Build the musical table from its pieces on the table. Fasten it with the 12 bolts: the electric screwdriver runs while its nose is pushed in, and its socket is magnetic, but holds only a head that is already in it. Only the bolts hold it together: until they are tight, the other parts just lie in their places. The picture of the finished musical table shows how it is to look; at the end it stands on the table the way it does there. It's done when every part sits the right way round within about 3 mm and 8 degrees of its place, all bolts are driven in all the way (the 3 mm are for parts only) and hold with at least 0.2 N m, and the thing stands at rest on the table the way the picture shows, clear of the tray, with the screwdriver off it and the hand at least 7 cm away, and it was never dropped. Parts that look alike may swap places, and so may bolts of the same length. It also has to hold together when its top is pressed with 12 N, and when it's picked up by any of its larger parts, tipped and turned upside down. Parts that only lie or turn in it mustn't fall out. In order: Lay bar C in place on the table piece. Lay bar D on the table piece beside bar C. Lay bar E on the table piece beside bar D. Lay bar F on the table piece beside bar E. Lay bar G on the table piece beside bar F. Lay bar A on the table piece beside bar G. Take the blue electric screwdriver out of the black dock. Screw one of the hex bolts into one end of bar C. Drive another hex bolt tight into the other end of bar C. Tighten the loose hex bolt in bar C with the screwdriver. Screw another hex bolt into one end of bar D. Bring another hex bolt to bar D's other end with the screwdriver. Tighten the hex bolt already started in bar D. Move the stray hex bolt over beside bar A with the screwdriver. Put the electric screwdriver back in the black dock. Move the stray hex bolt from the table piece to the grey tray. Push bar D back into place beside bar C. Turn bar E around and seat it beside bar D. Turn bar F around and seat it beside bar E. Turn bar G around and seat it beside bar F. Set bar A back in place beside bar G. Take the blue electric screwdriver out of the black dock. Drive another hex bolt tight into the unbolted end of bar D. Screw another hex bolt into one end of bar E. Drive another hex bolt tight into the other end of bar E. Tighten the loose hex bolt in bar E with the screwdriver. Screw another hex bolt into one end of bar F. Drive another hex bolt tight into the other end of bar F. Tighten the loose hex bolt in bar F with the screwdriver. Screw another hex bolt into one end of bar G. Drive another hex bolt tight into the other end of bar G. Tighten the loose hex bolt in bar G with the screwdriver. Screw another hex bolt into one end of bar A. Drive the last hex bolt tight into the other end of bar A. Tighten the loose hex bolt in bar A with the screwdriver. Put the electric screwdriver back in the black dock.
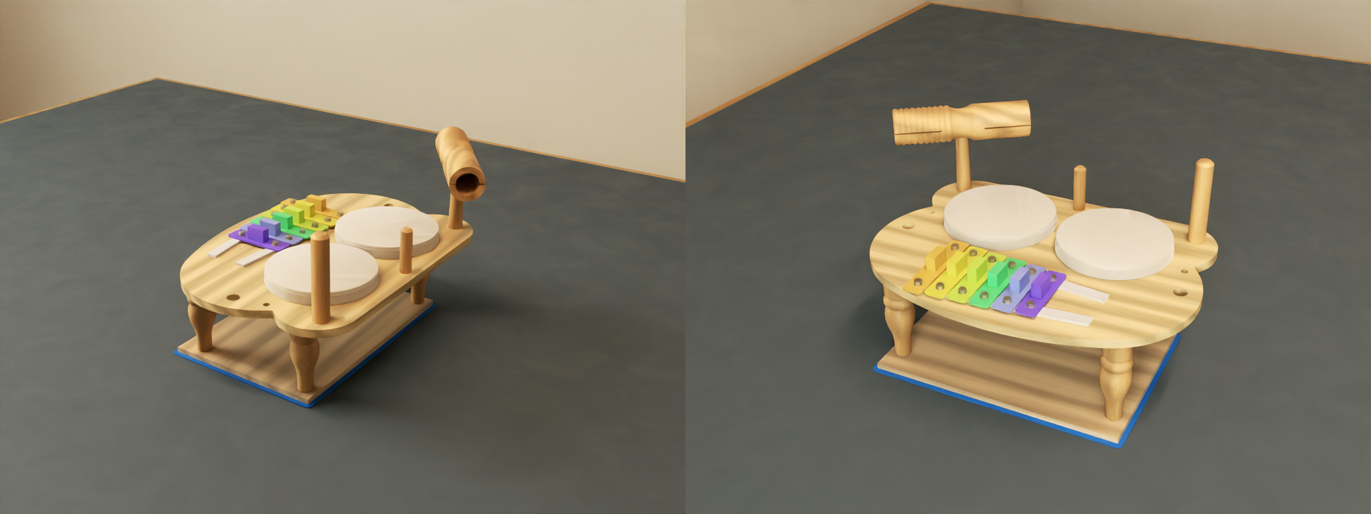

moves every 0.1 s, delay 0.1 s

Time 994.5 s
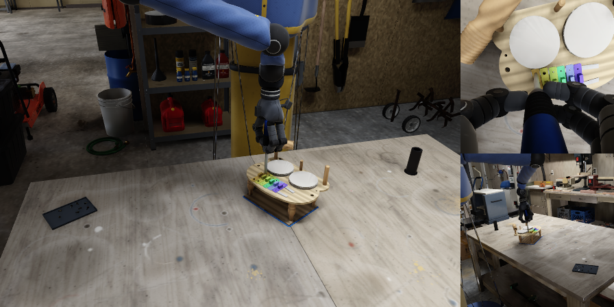C530 R529651521499600494544495410014t500480658i515516660m485516660e431525533

hold
Rm500488495
hold
R501501500500500500500
hold
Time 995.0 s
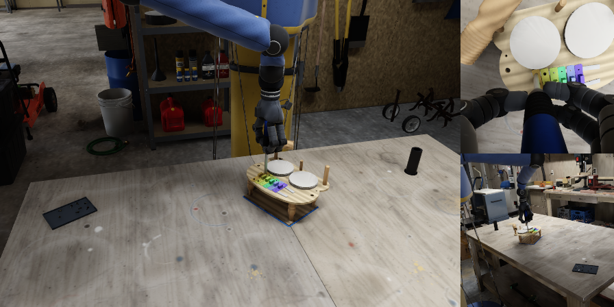C530 R529652521499600494544495410014t500479657i515516659m485516660e432525533

hold
Re489533510
hold
R500502501
R501502501m500487494
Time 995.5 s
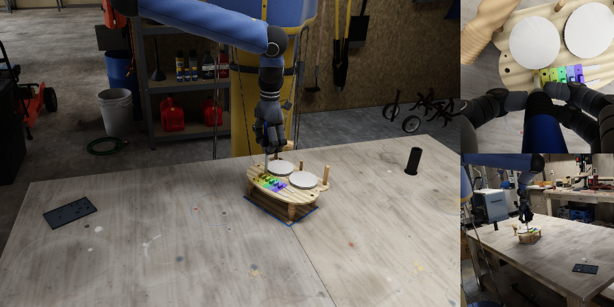C530 R529652521499600494544495410014t500479658i515516660m485516660e429533536

hold
R501502501
hold
R500502501
hold
hold
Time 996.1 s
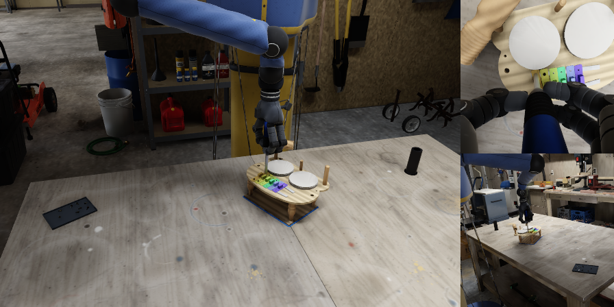C530 R529652521499600494544495410014t500480657i515516659m485516660e429533536

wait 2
Re495524508
hold
R501501503e500502500
R502499504e504488495
R502499505e504487495
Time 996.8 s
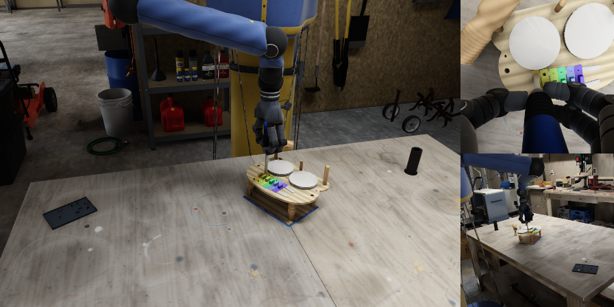C530 R529652521499600494544495410014t500480657i515516659m485517660e428536537

R502498505e504487496
R502498504e503487496
Re503487496
R501497502e502486497
R501495502e502487497
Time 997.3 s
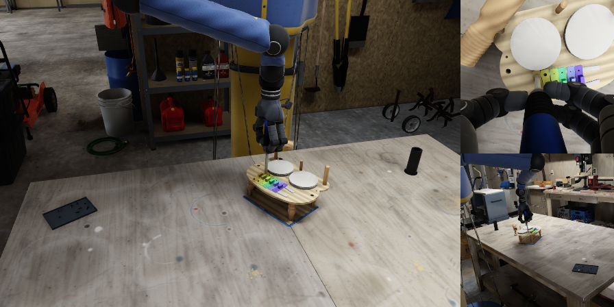C530 R530652522499600493544494410015t500480658i515516660m485517660e430528534

R501494502
R501495502
hold
hold
hold
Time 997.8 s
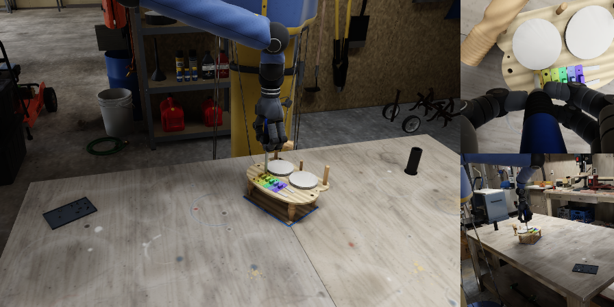C530 R529650522499600494544495410015t500479658i515516660m485516660e431526534

hold
hold
hold
hold
R501498501
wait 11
R501494500
R500489500
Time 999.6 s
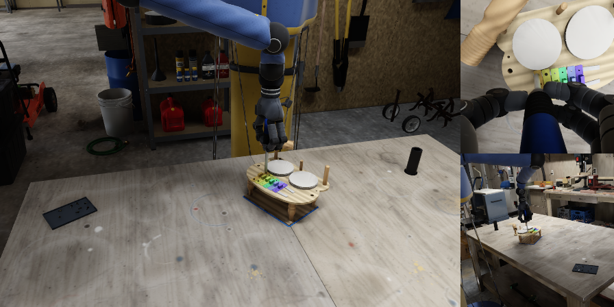C530 R529650522499600494544495410015t500479658i515516660m485516660e431526534

R496487496
R491489490
R486492486
R483496483501500500500e486492503
R482500482
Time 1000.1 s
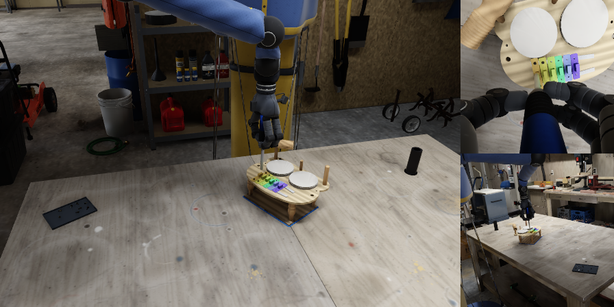C530 R524646517499600494544496410015t500479658i515516660m485516660e427522534

R484504484
R491506490500500501500
R498506497
R502505501
R502503502
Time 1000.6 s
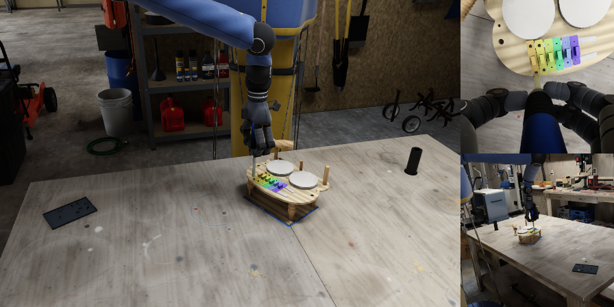C530 R518649511498600496544497410015t500479658i515516660m485516660e423523536

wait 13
Rt500517489
hold
Ri500484491
R501499501
R501501501
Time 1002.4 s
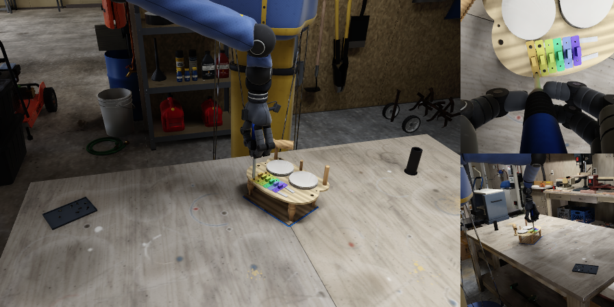C530 R518650512498600495544497410014t500479658i515516660m485516660e423523536

R501503500
R501503500
R501503501
R501503501
hold
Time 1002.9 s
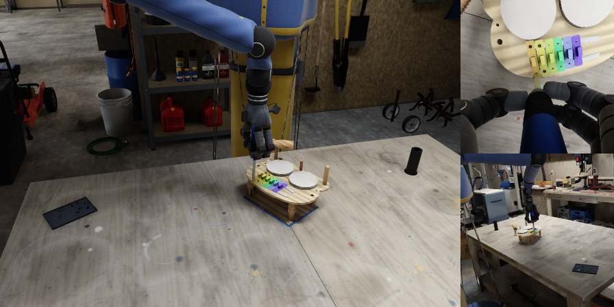C530 R518651512498600495544497410014t500480658i515516660m485516660e423524536

R501502501m500488495
hold
R501502500
hold
hold
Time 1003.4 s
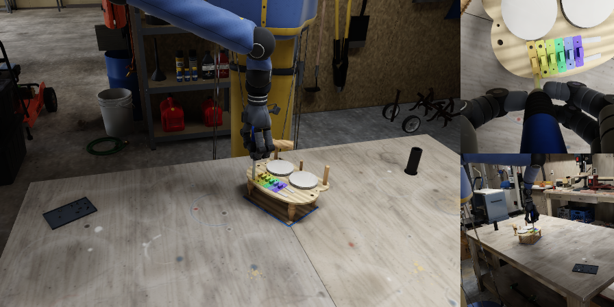C530 R518652512498600496544497410014t500479658i515516659m485516660e423525536

hold
Re490534512
hold
hold
R501502501
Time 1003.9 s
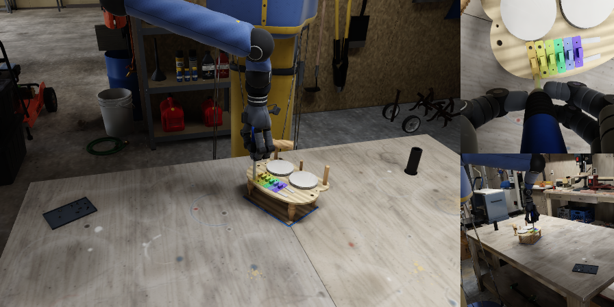C530 R519652511499600496544497410015t500479658i515516660m485516660e420533539

R501503501
hold
R500502501m500487494
hold
hold
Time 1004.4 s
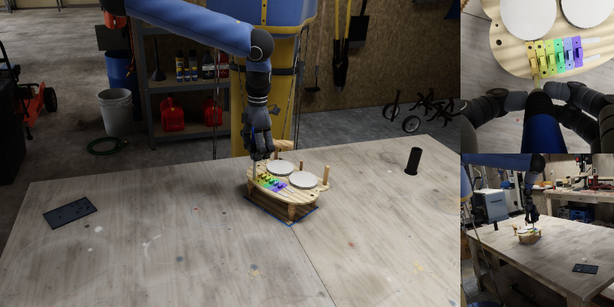C530 R519652511499600495544496410014t500479657i515516659m485516660e421533539

R500502501
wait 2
Re495524508
hold
R500501502e500501500
R502499503e503487495
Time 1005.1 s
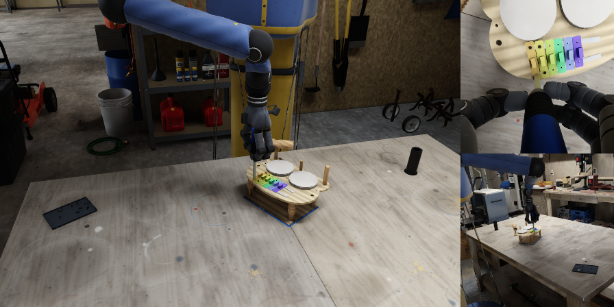C530 R519652512499600495544496410014t500479657i515516659m485516660e419539541

R502500505e503487495
R502499504e503488496
R501498503e502487496
R501497503e502487496
R500496502e502486496
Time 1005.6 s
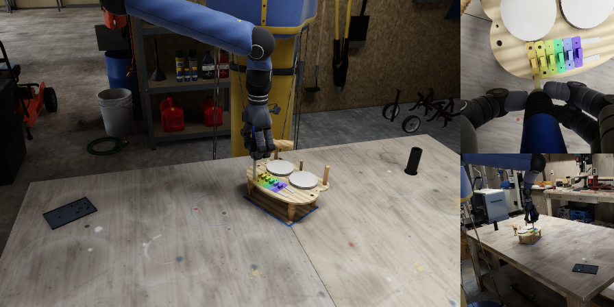C530 R519652512498600494544495410014t500480658i515516660m485517660e421531538

R501495502
R501494502e500492498
R501494502
hold
R501498500501500500500
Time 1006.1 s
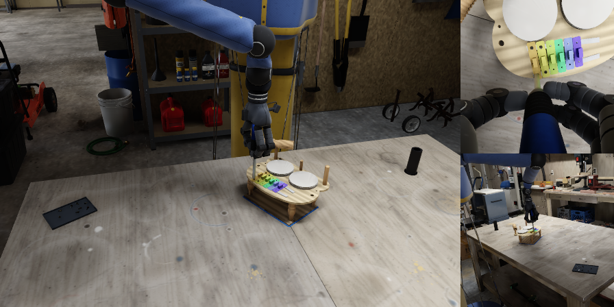C530 R519650513498600495544496410015t500479658i515516660m485516660e422526537

hold
hold
hold
R502498501
hold
hold
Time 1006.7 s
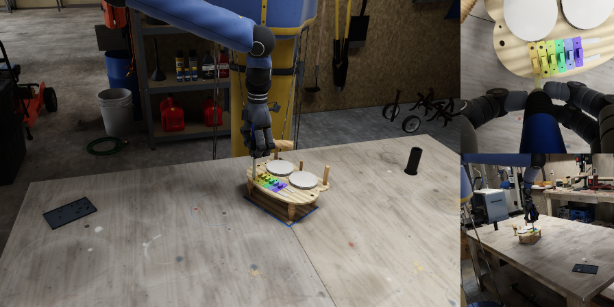C530 R519650513498600496544497410015t500479658i515516660m485516660e422526537

hold
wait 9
R502494500e500494499
R502489499e501485497
R507488495e507478494
R511490490501500499500e511482494
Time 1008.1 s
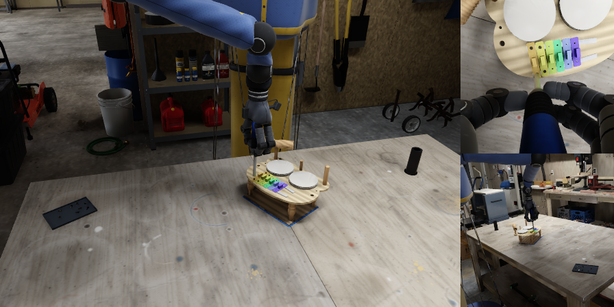C530 R519648512499600496544497410015t500479658i515516660m485516660e423523536

R510497491
R505505496
R502507500
R501504501
hold
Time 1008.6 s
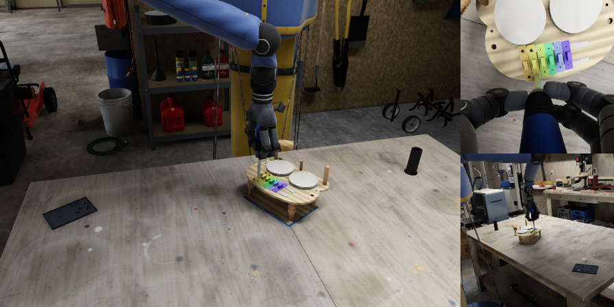C530 R522649509499600497544497410015t500479658i515516660m485516660e427520534

hold
hold
hold
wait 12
R501499501
R501501500
